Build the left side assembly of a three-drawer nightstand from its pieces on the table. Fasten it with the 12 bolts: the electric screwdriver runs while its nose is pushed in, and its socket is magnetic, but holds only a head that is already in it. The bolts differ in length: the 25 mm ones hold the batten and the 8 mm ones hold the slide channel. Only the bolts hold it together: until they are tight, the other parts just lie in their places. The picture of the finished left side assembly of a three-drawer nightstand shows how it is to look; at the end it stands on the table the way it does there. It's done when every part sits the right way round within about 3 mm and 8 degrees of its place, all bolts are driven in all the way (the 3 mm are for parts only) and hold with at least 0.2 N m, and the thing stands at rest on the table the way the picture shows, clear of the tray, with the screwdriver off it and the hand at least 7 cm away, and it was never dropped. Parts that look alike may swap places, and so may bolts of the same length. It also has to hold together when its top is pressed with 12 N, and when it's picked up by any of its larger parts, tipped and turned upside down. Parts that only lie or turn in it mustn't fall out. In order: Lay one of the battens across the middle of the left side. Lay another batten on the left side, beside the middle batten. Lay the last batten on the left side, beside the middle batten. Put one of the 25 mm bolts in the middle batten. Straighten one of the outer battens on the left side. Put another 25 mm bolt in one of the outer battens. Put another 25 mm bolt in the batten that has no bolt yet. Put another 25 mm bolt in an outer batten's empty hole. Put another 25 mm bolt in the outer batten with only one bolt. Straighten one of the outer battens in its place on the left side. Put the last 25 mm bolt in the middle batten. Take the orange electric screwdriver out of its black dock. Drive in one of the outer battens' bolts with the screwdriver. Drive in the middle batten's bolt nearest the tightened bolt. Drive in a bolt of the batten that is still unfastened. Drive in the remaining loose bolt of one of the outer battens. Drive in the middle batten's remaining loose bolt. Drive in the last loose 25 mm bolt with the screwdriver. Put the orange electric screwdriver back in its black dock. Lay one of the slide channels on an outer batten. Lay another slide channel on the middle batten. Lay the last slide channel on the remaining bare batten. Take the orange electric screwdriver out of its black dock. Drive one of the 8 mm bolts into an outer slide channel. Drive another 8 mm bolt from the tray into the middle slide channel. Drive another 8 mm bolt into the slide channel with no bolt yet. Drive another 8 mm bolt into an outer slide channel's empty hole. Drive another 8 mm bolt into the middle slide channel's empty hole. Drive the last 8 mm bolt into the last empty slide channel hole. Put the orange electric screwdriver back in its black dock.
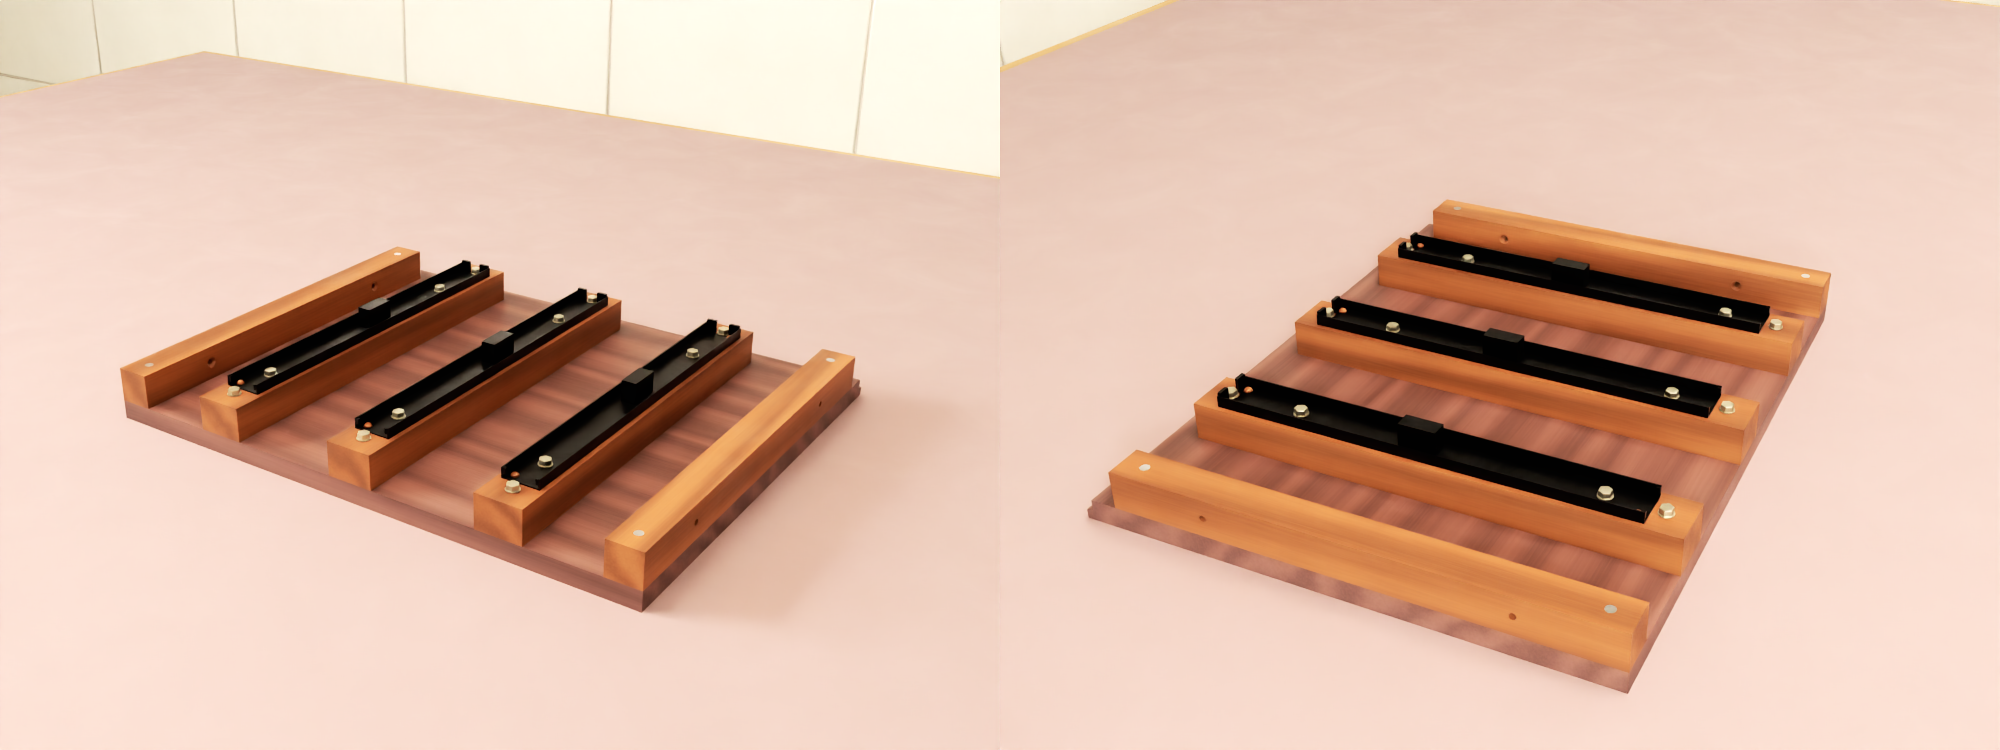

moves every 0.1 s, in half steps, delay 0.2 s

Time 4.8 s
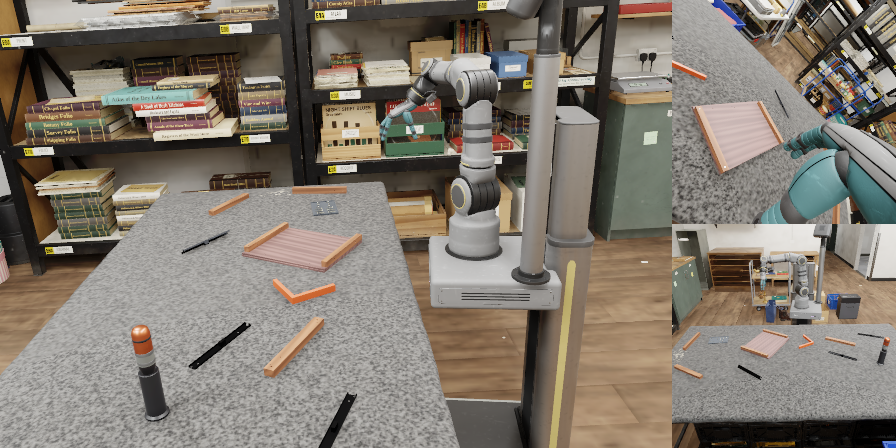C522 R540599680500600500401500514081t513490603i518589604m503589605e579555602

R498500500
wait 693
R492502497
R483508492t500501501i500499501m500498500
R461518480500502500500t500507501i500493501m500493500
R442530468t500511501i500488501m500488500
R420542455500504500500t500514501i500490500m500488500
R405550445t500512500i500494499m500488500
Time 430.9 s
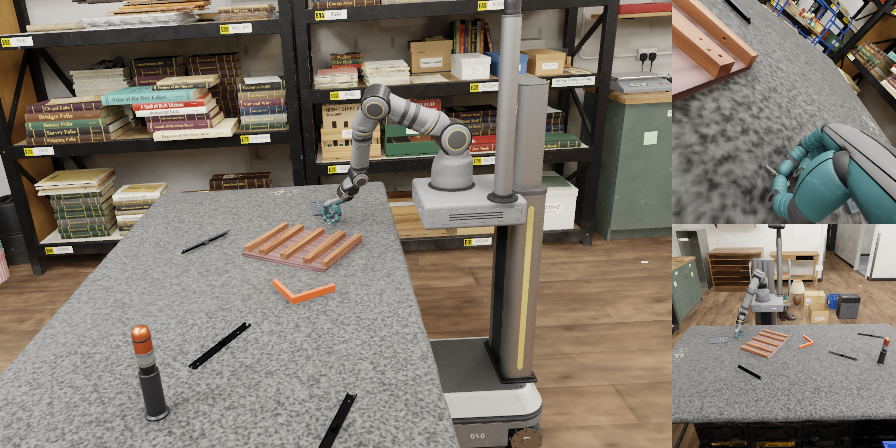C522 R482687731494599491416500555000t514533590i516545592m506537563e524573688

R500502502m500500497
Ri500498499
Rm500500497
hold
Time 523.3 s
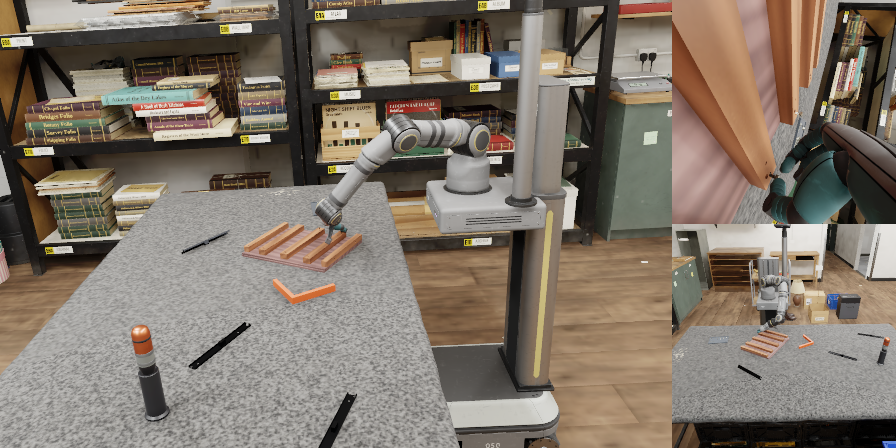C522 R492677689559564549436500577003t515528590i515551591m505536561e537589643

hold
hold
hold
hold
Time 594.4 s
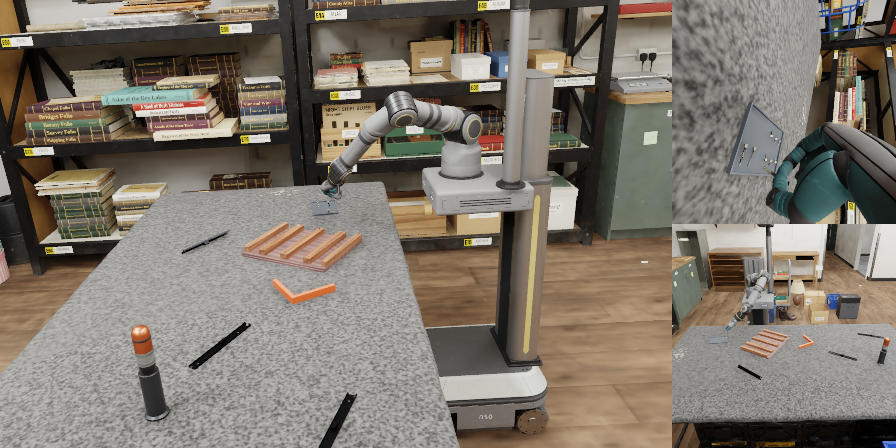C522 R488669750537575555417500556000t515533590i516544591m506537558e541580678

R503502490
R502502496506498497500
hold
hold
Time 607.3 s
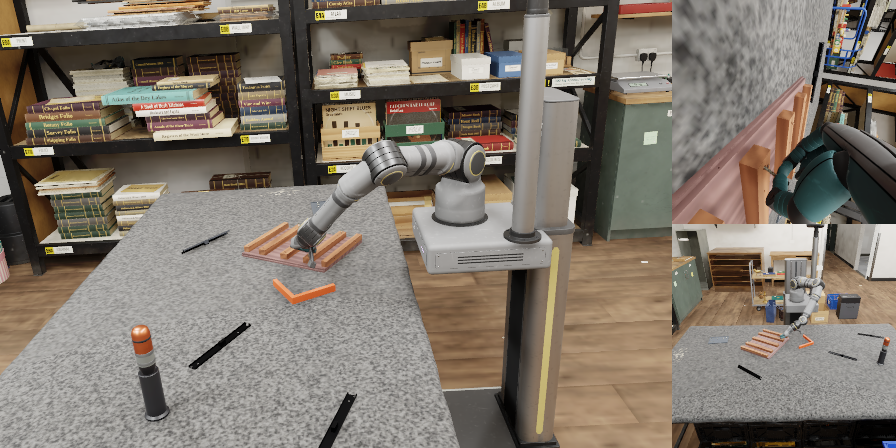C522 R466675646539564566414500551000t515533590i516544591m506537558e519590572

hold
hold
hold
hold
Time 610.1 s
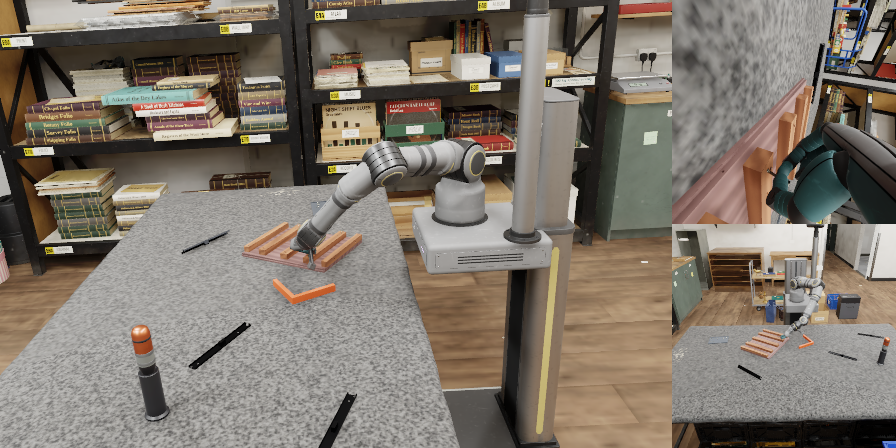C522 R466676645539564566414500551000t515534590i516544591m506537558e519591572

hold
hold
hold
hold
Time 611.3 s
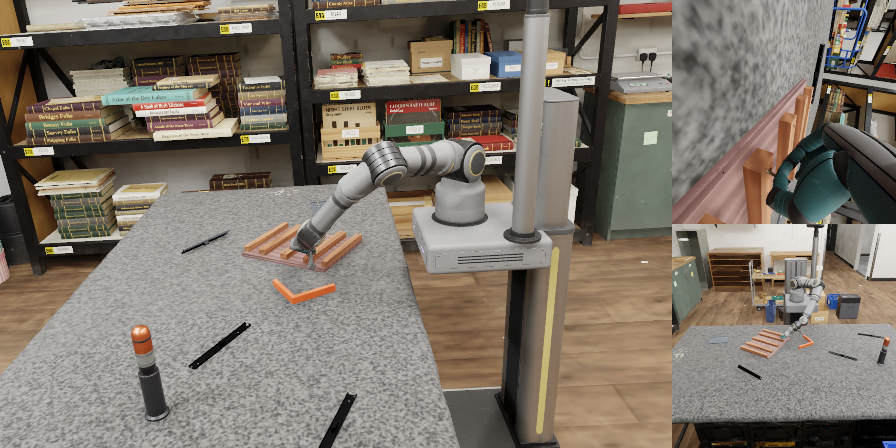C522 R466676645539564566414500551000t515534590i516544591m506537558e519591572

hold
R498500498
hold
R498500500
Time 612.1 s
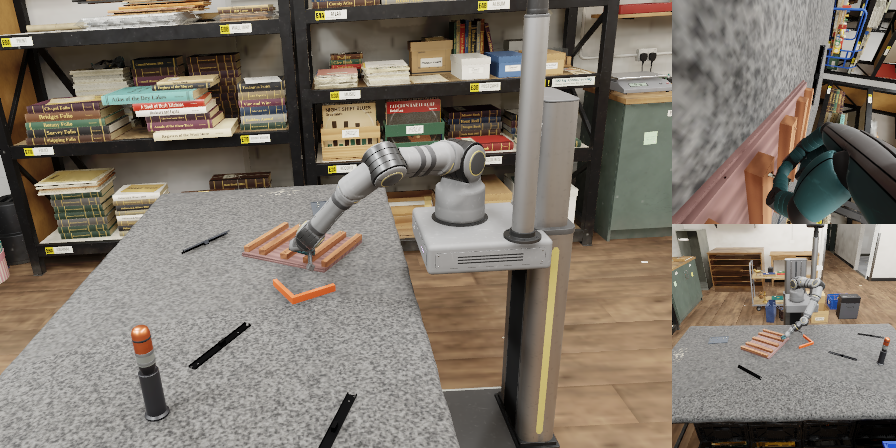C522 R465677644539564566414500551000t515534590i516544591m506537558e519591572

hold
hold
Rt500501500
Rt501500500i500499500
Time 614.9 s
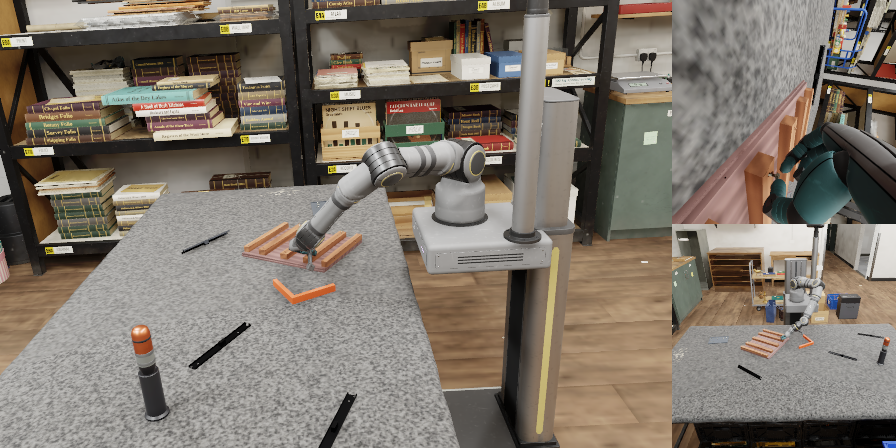C522 R465677644539564566414500551004t514528590i515551591m505537562e519591572

hold
hold
hold
hold
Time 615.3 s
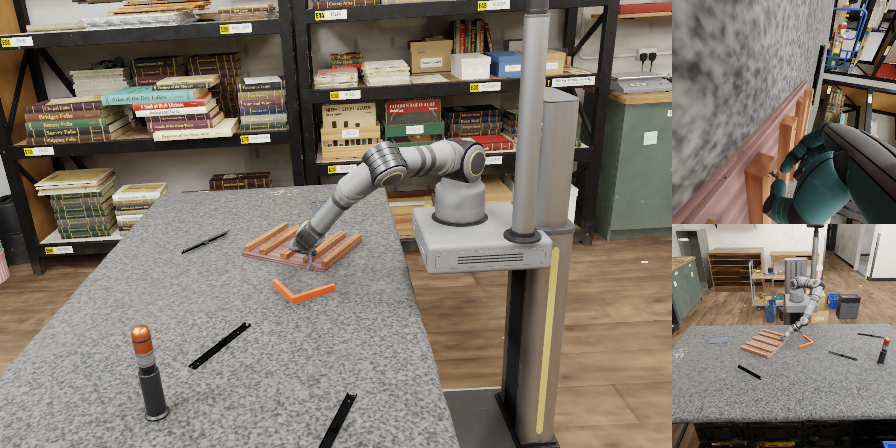C522 R465677644539564566414500551004t514528590i515551591m505537562e519591572

hold
hold
hold
hold
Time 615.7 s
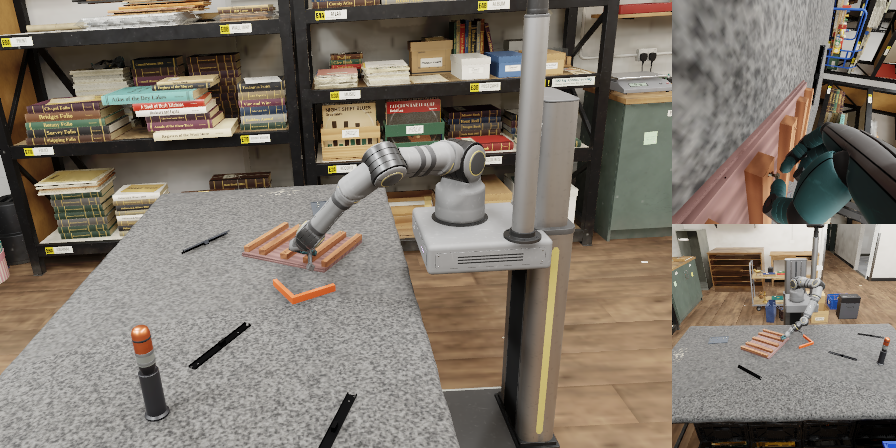C522 R465677644539564566414500551004t514528590i515551591m505537562e519591572

hold
hold
hold
hold
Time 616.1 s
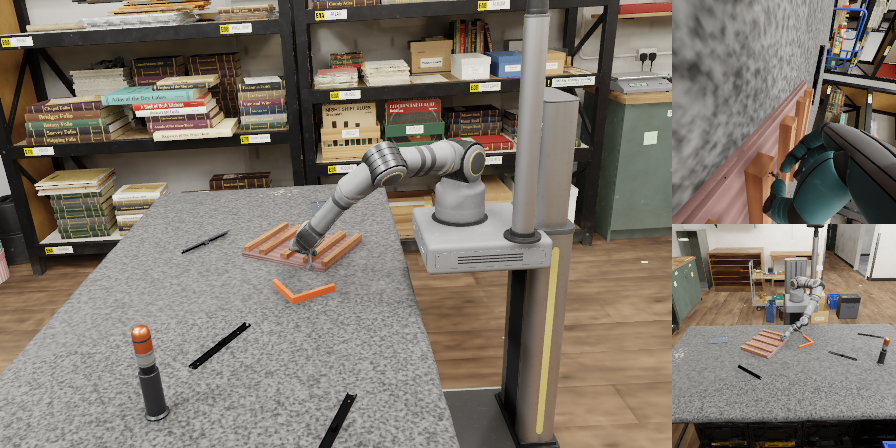C522 R465677644539564566414500551004t514528590i515551591m505537562e519591572

hold
hold
hold
hold
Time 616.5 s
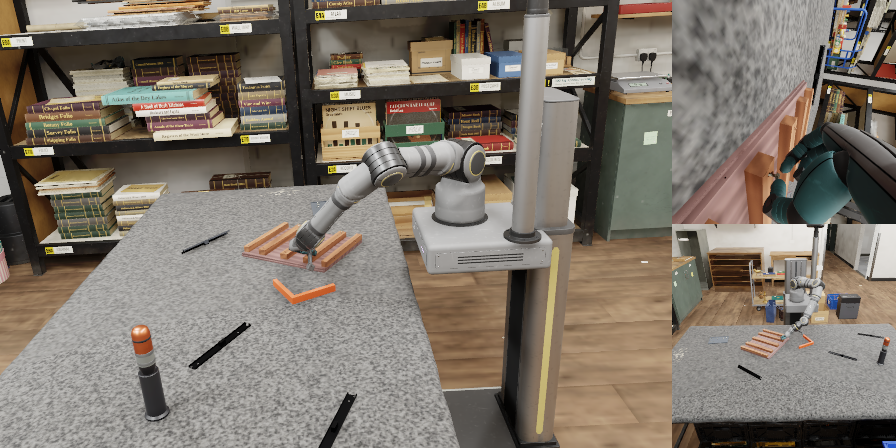C522 R465677644539564566414500551004t514528590i515551591m505537562e519591572

hold
hold
hold
hold
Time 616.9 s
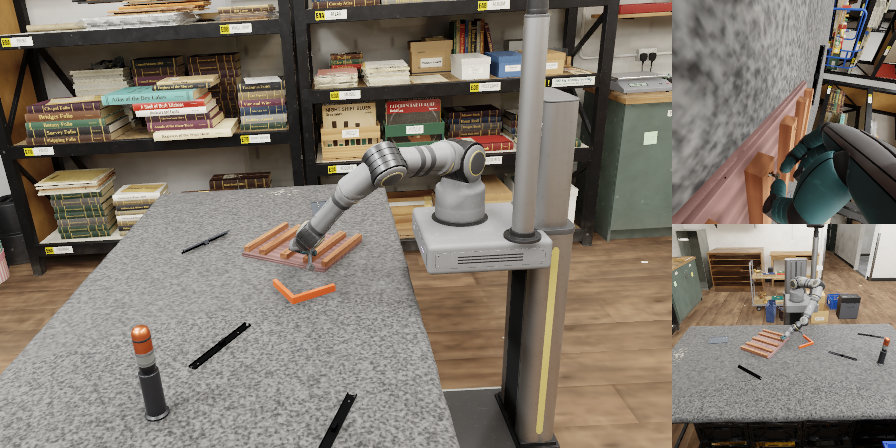C522 R465677644539564566414500551004t514528590i515551591m505537562e519591572

hold
hold
hold
hold
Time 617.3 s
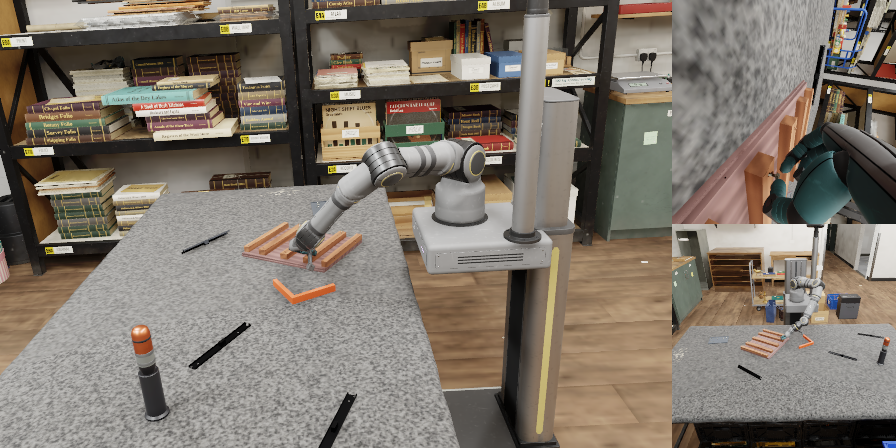C522 R465677644539564566414500551004t514528590i515551591m505537562e519591572

hold
hold
hold
hold
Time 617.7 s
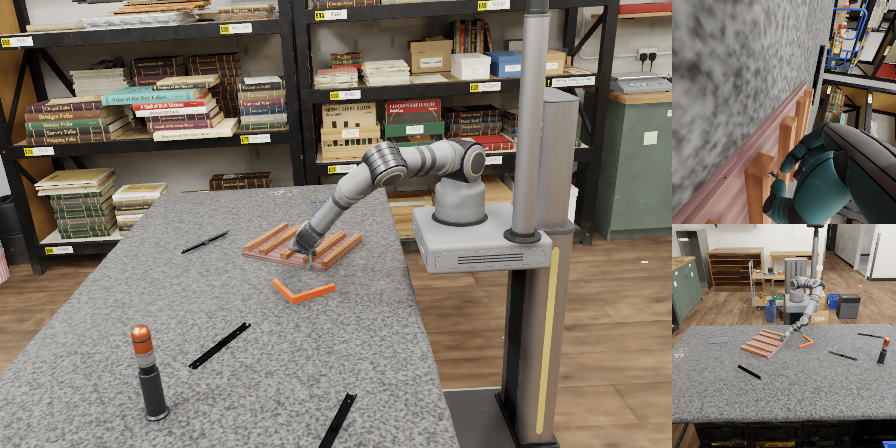C522 R465677644539564566414500551004t514528590i515551591m505537562e519591572

hold
hold
hold
hold
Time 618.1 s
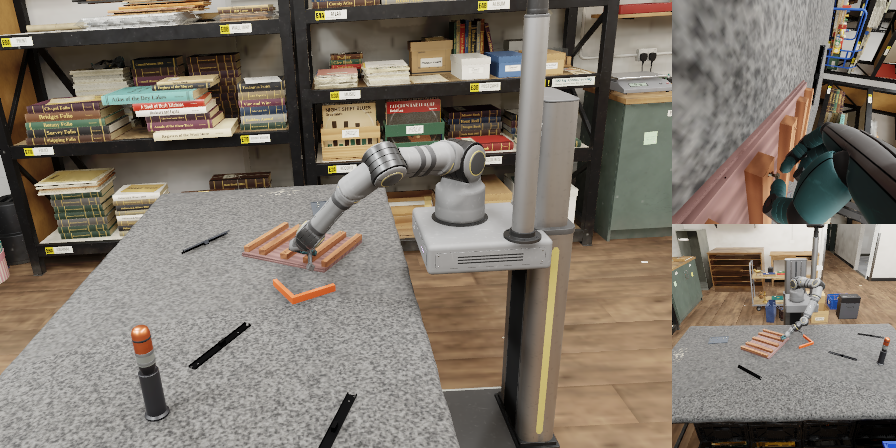C522 R465677644539564566414500551004t514528590i515551591m505537562e519591572

hold
hold
hold
hold
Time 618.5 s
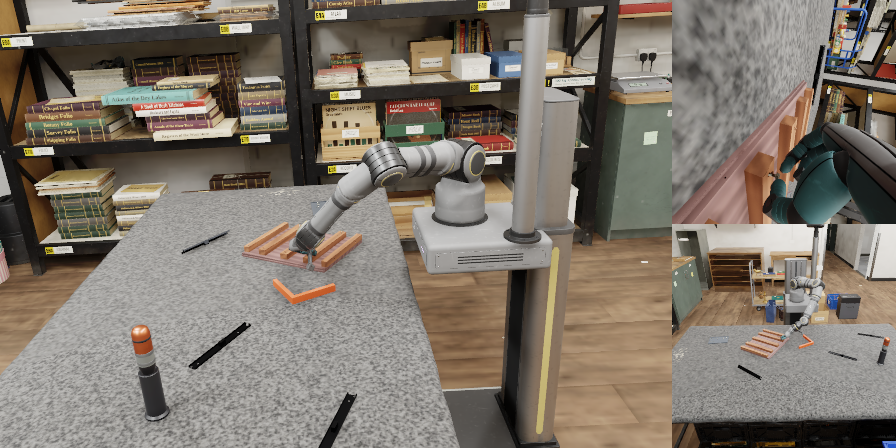C522 R465677644539564566414500551004t514528590i515551591m505537562e519591572

hold
hold
hold
hold
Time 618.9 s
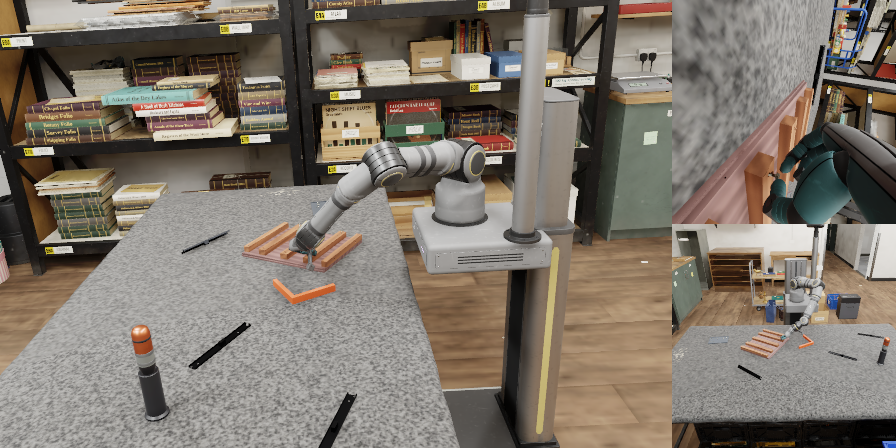C522 R465677644539564566414500551004t514528590i515551591m505537562e519591572

hold
hold
hold
hold
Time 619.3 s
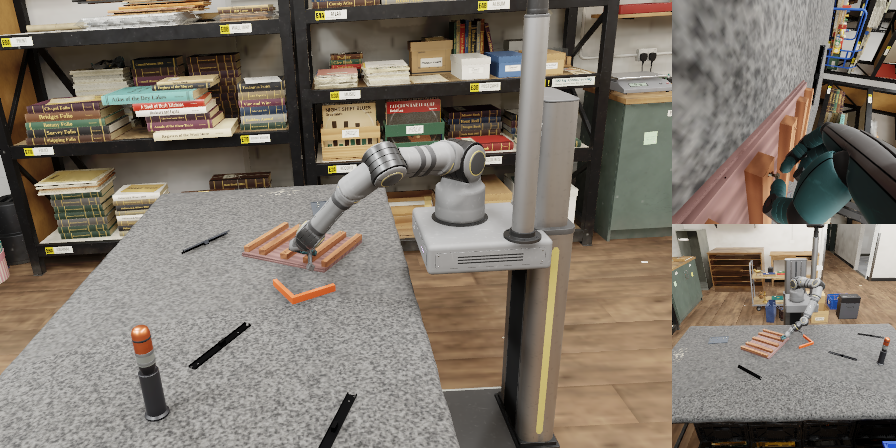C522 R465677644539564566414500551004t514528590i515551591m505537562e519591572

R500498502
R500494502
R498484500
R496472498498498500500
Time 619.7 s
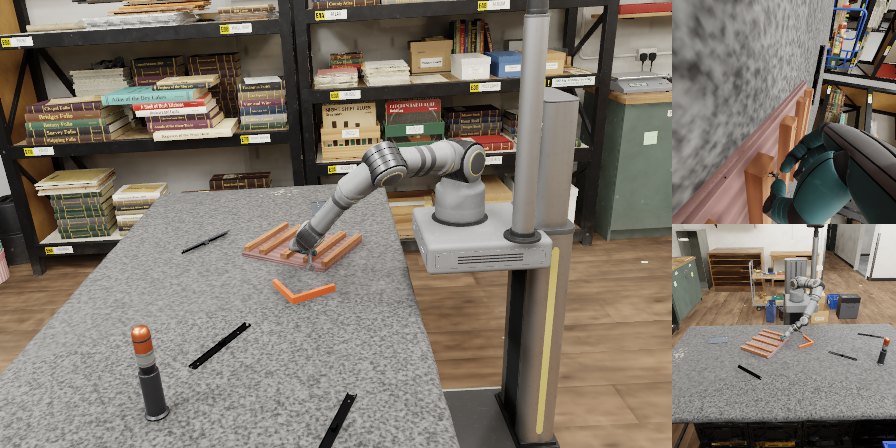C522 R465677644539564566414500551004t514528590i515551591m505537562e519591572

R489464493496492502500
R483462490494484503500
R470470483491472505500
R457480479487464506500
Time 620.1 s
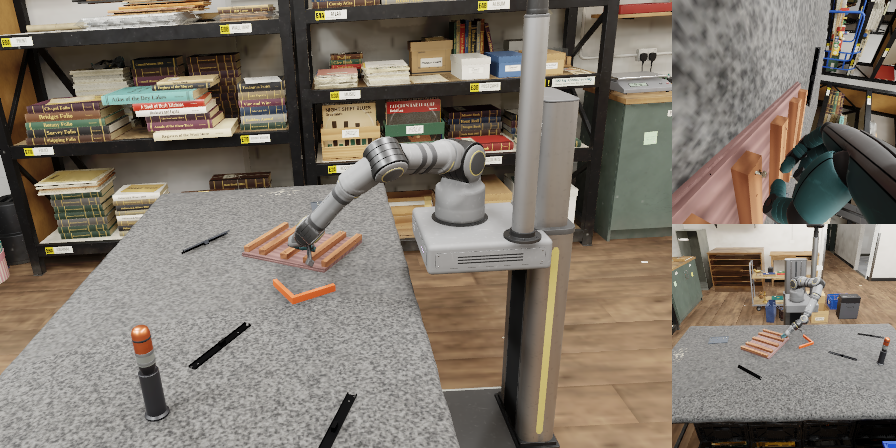C522 R464673644537565566413500549004t514528590i515551591m505537562e520588572

R451490476483458508500
R446496472481454506500
R444498472481452506500
R444498470480452504500
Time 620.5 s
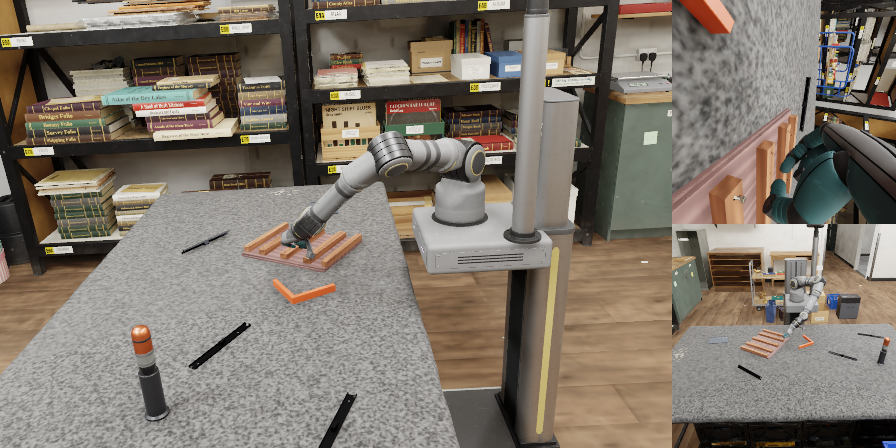C522 R457670641522571567405500532004t514528590i515551591m505537562e522585570

R446500470480452504500
R452500469480452502500
R460498464478452503500
R467498460478452501500
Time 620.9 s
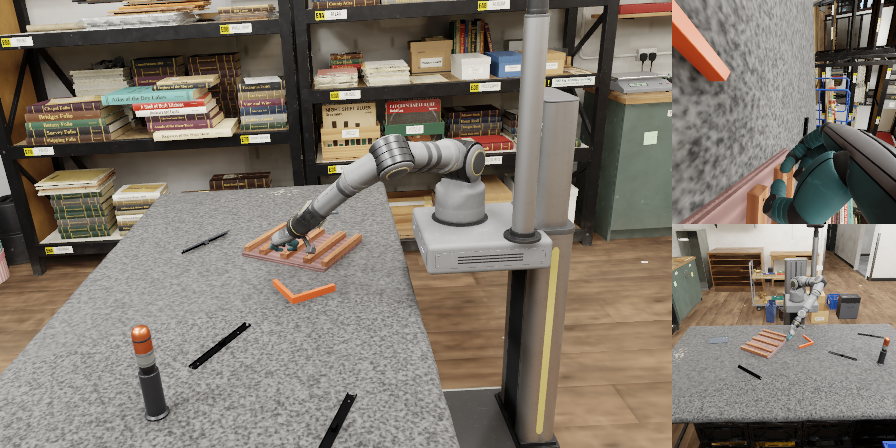C522 R448670636504578563400500507004t514528590i515551591m505537562e523586569

R473498455478450499500e498510500
R476498450480450498500
R480498450479452496500
R480498450479452494500
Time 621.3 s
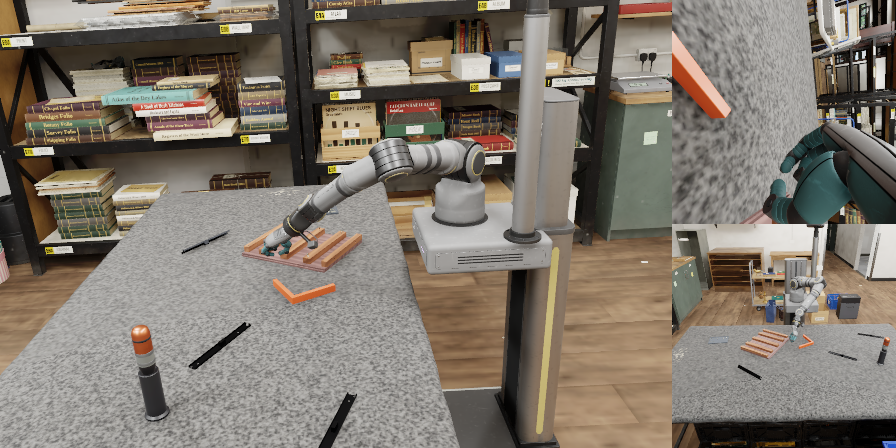C522 R442670629489584552402499480004t514528590i515551591m505537562e523588569

R483498454479452492500
R483498456481452492500
R491498459481452492500
R501498460481452490500e481498528
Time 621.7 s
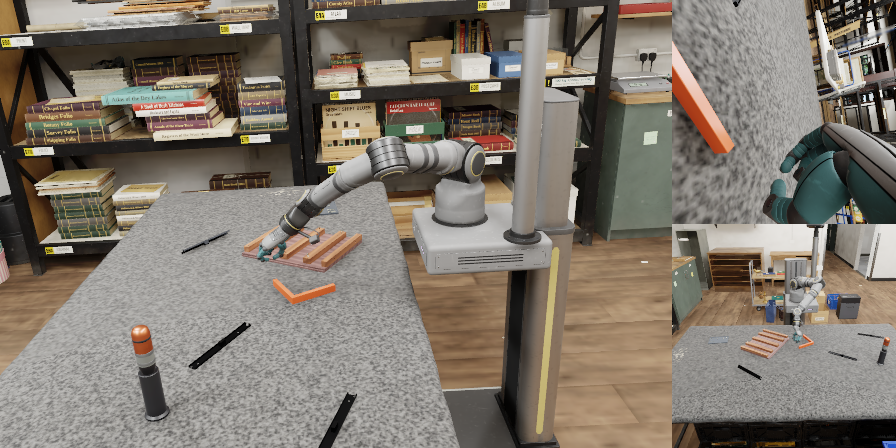C522 R439670620479590539410498456004t514528590i515551591m505537562e521587571

R514496464482452488500
R524496467482452488500
R533498470484452486500
R537500470484452486500
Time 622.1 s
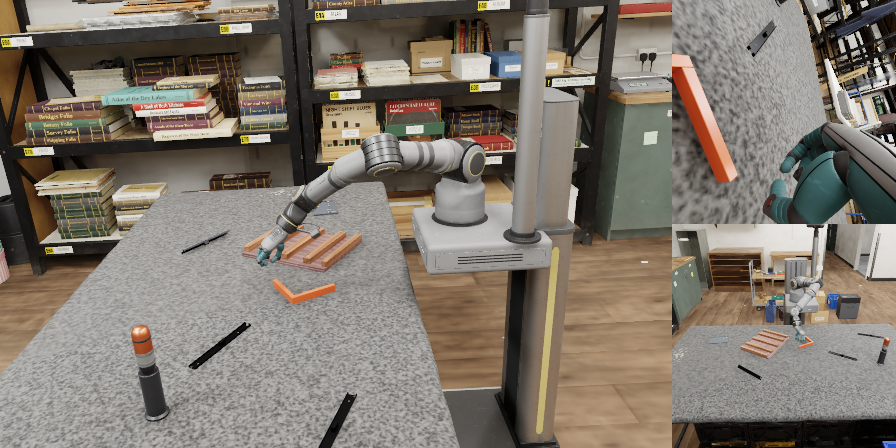C522 R439670613476594524425498434004t514528590i515551591m505537562e518586576

R537500470486452484500
R537498472486452484500t500501500i500499500
R538498477488452481500
R539498485488452481500
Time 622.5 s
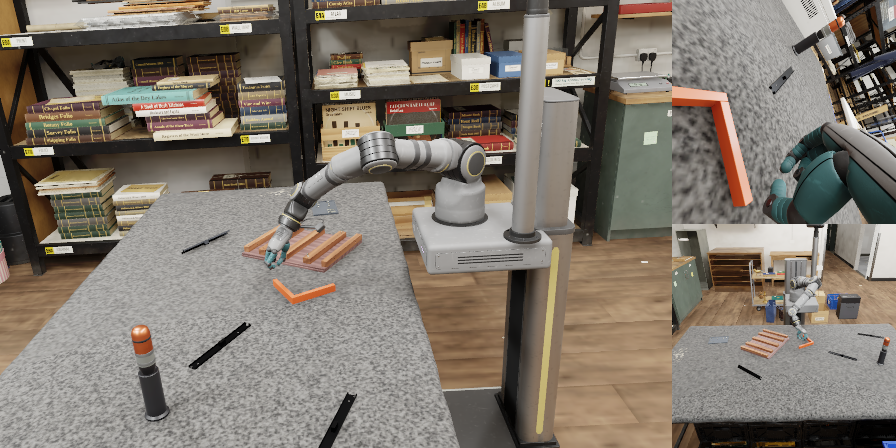C522 R444670608479597511444497417004t514528590i515551591m505537562e516586580

R542500497490452481500e481520528
R543500509491452479500
R544500517493452479500
R543500523493452479500
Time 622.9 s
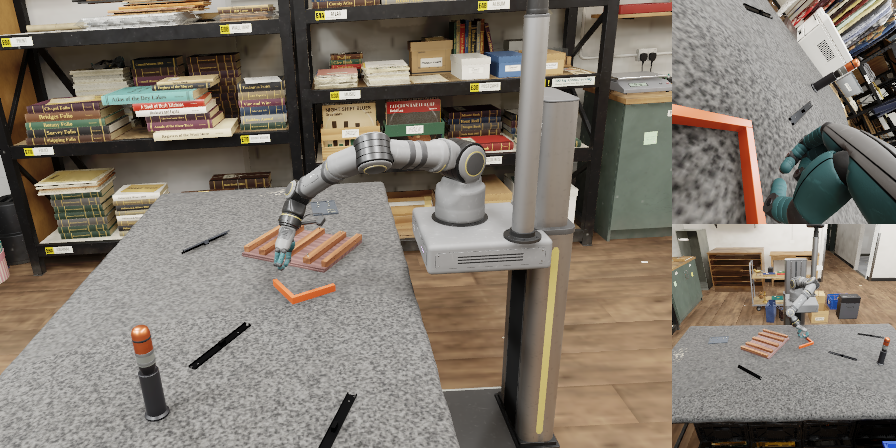C522 R451670605487599500467496406002t514529590i515550591m505537562e513587584

R543500525495452478500
R543498527497452478500
R541498525498456480500
R539498524500460482500
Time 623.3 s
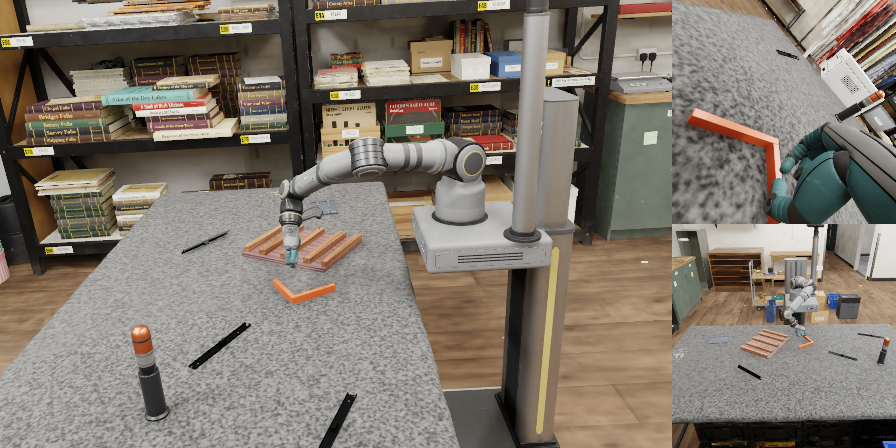C522 R458670608499600496493496400002t514529590i515550591m505537562e511591589

R530500519500468486500
R522500514501476490500
R513500509
hold
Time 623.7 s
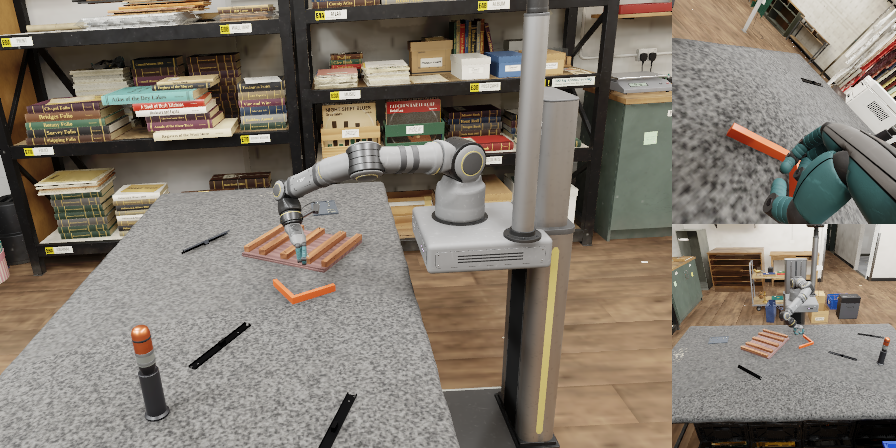C522 R464670611509600496514495401002t514529590i515550591m505537562e509594593

hold
hold
hold
hold
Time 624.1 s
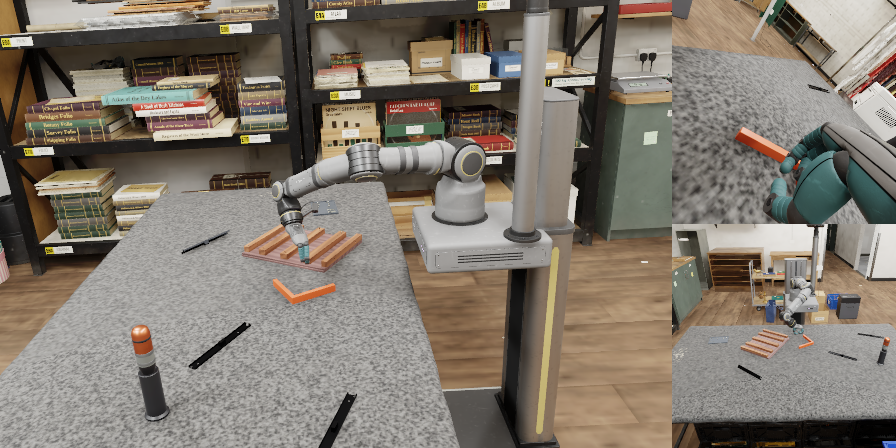C522 R465670612511599497517495402002t514529590i515550591m505537562e509595594

hold
B500499500
B500495500
B499488500
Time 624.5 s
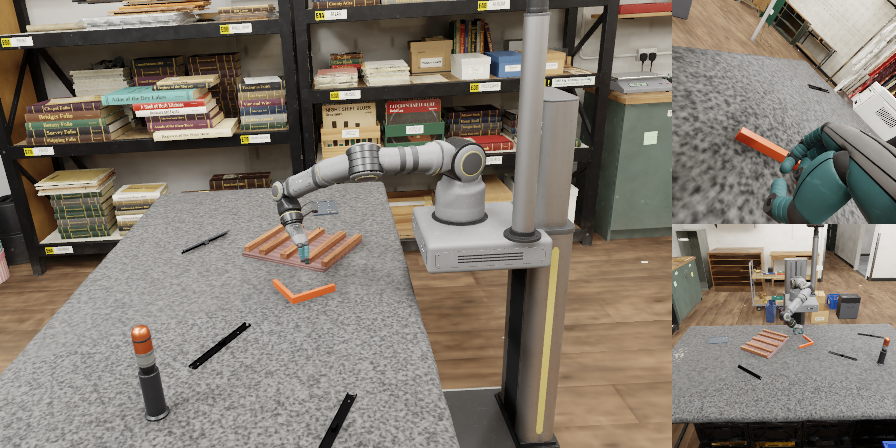C522 R465670612511599497517495402002t514529590i515550591m505537562e509595594

B498480500
B498473500
B498466500
B497458500
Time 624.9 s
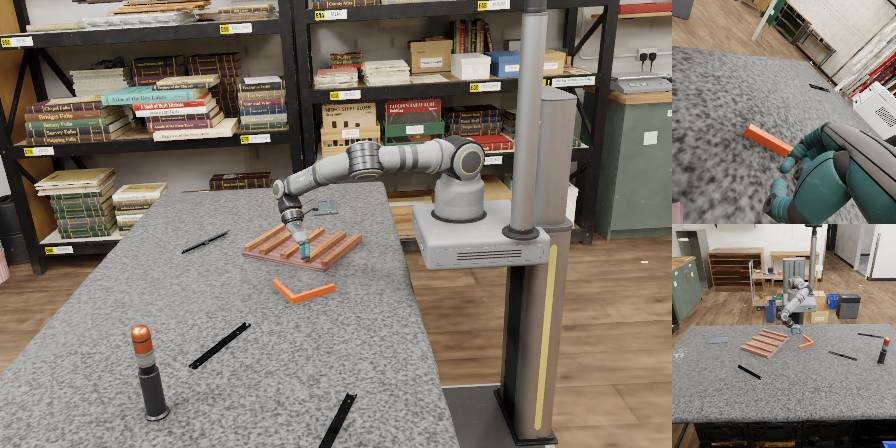C522 R466670618511599497517495402002t514529590i515550591m505537562e509595599

B497452500
B496446500
B496441501
B496436501
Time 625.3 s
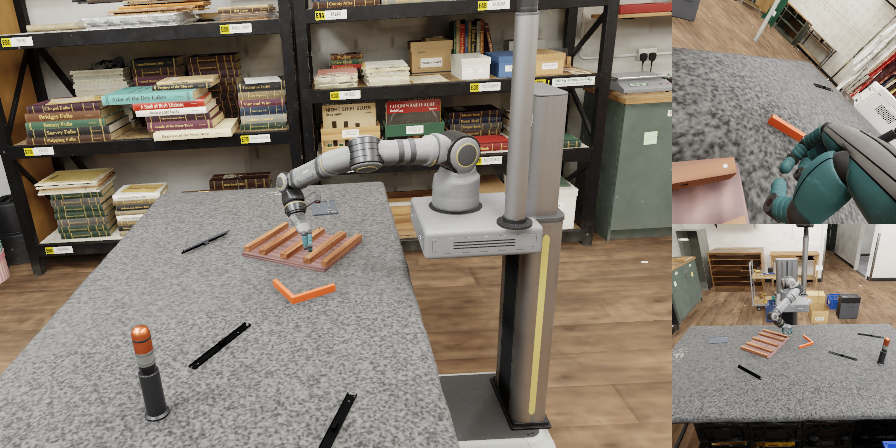C522 R467670636511599497517495402002t514529590i515550591m505537562e510595615

B496432500
B495429500
B495427500
B495426500
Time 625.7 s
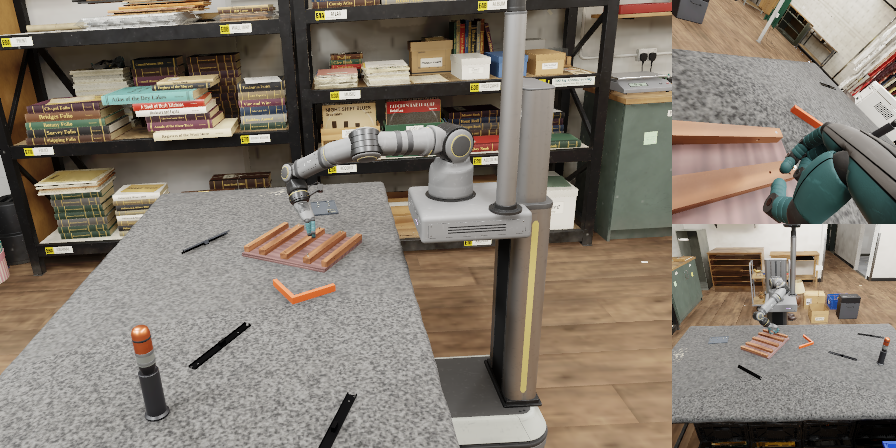C522 R468670663511599497517495402002t514529590i515550591m505537562e512595641

B495425500
B495425501
B495426501
B495428500
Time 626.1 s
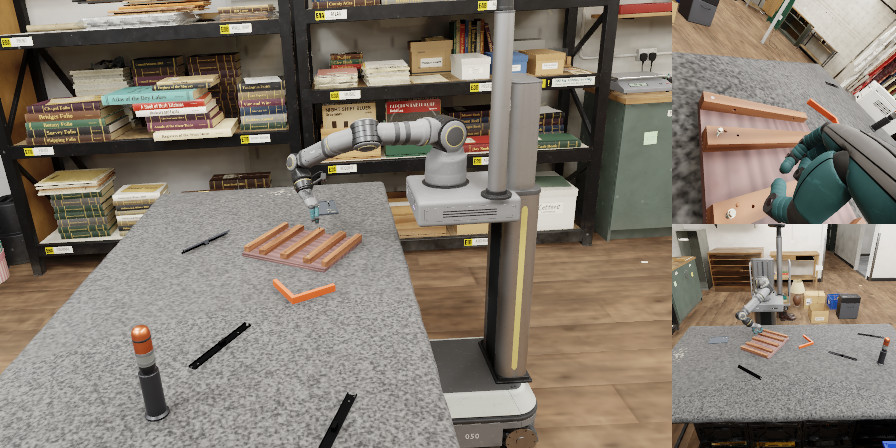C522 R470670694511599497517495402002t514529590i515550591m505537562e514595672

B495431500
B495434500
B496439500
B496444500
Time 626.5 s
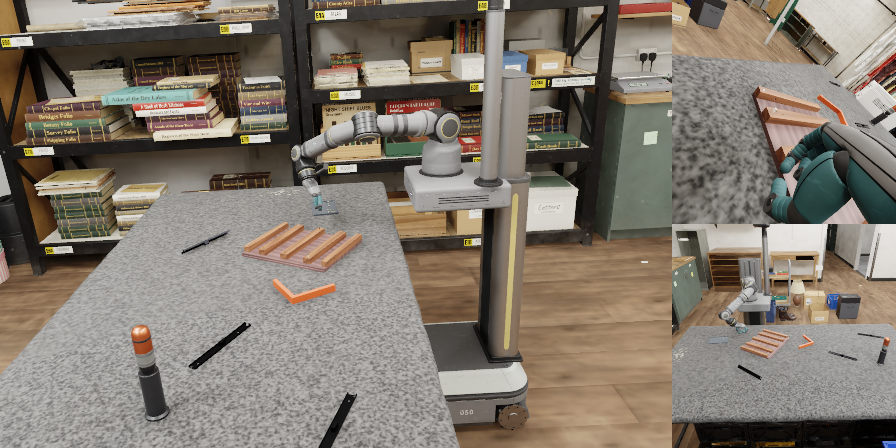C522 R472670723511599497518495402002t514529590i515550591m505537562e516595702

B497449500
B497454500
B498461501
B498469501
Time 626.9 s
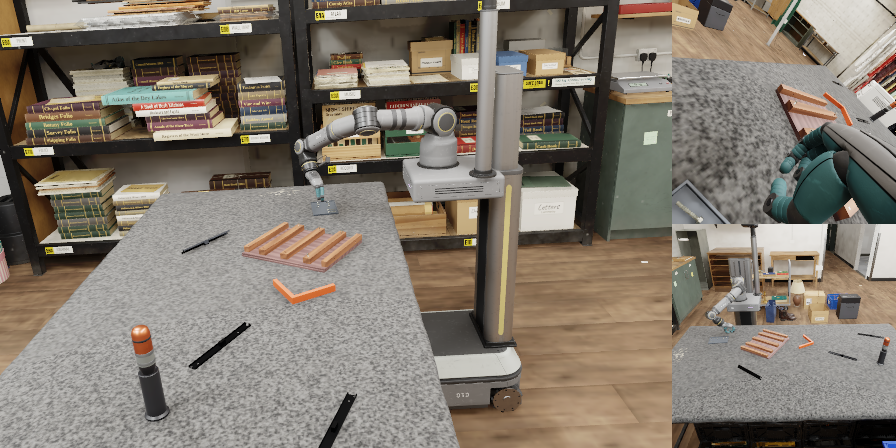C522 R474670746511599497518495402002t514529590i515550591m505537562e517595726

B498476500
B499484500
B499492500
hold
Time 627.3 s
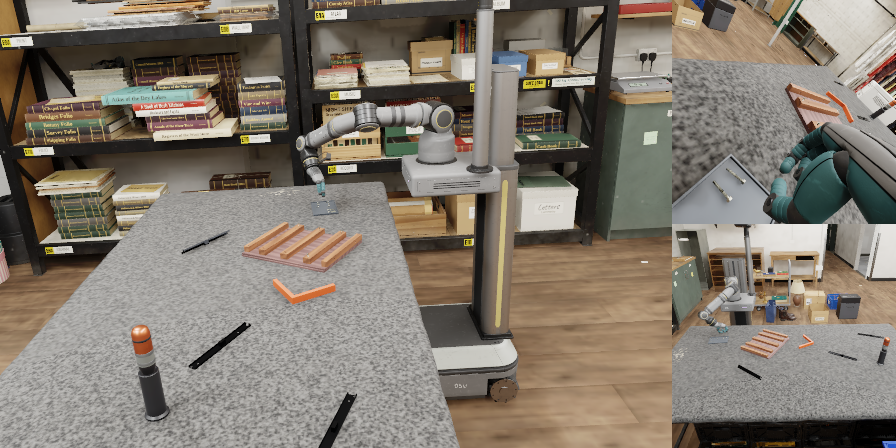C522 R475670759511599497518495402002t514529590i515550591m505537562e518595740

hold
hold
hold
hold
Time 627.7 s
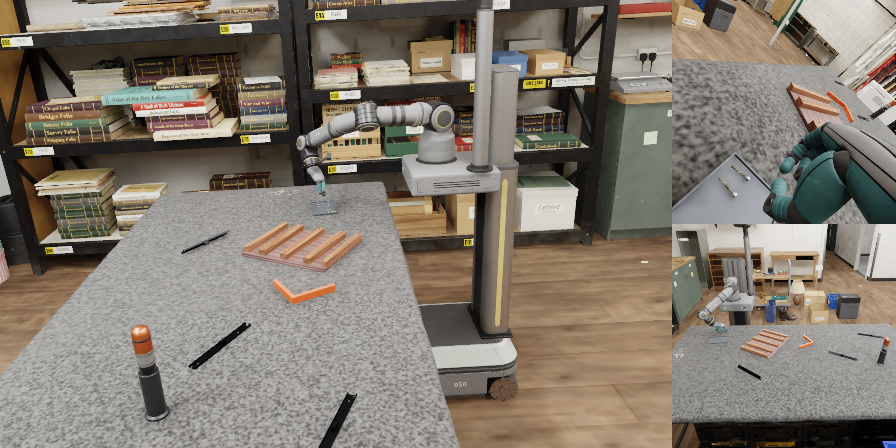C522 R475670759511599497518495402002t514529590i515550591m505537562e518595742

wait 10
R500502502
R500508502
R501520506
R499534508
R499546510
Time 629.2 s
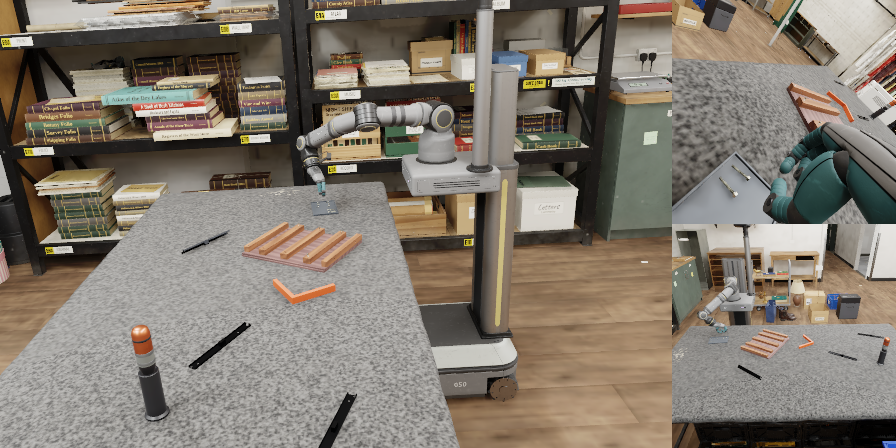C522 R475670760511599497518495402002t514529590i515550591m505537562e518595742

R499554510
R501550510
R501540508
R502526504
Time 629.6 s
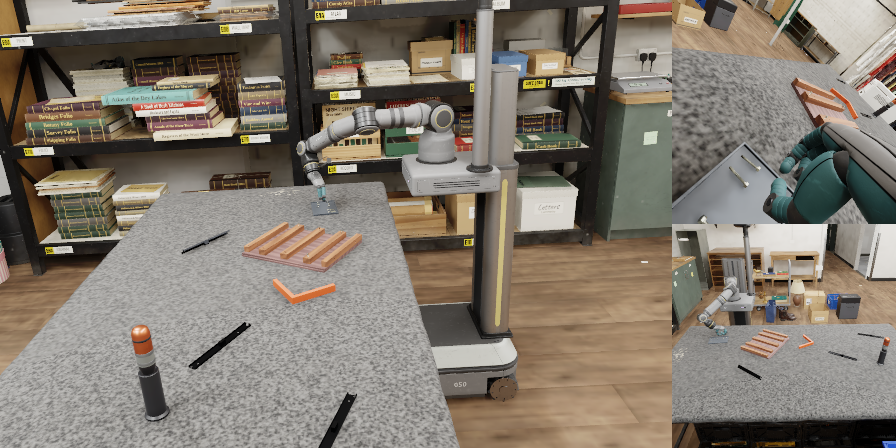C522 R475676761511599497518495402002t514529590i515550591m505537562e518599744

hold
hold
R500502502
hold
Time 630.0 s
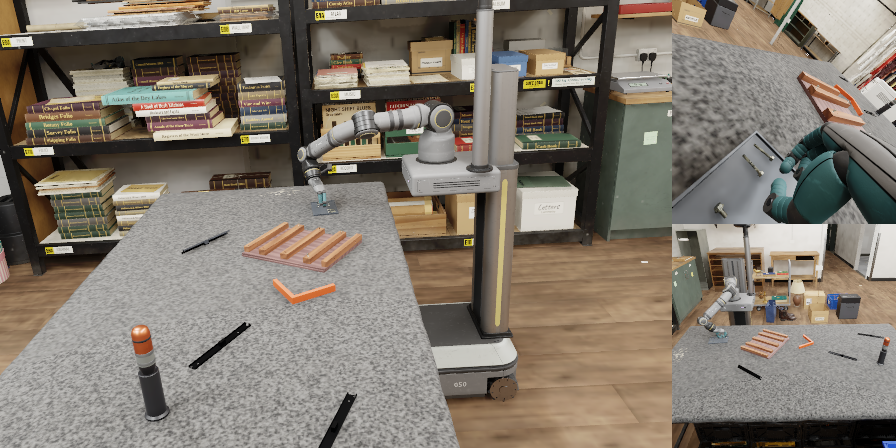C522 R475682762511599497518495402002t514529590i515550591m505537562e517602746

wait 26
R502500500
R506500499
R510502499
R512504501
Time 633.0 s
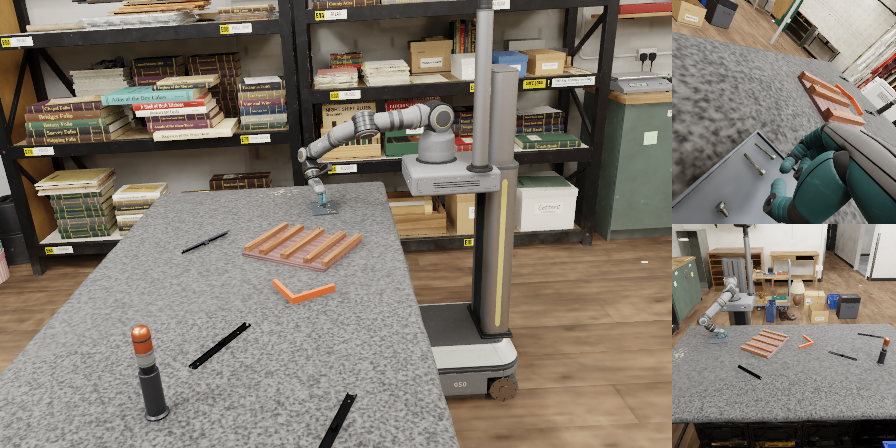C522 R475682762511599497518495402002t514529590i515550591m505537562e517602746

R514504500
R514504500
R516504500
R514504500
